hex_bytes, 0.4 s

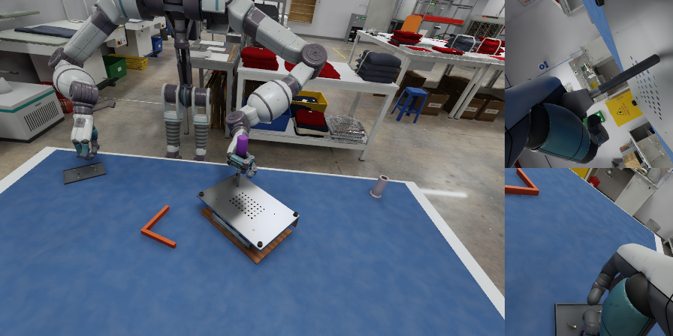R -600 625 831, 0 100 0, 6 0 -100, 0, tips 24 44 133, 27 74 135, 9 54 93. L 65 485 642, 72 10 -68, 69 1 73, 0, tips 48 -74 129, 29 -47 86, 8 -47 84. Base. Camera 1461, 6 60 80, 100 -10 0

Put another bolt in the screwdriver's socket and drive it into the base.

800800800800800800FFF8008008008008008008008008007D07FB7E2800800800FFF800800800800800800800800800800800800
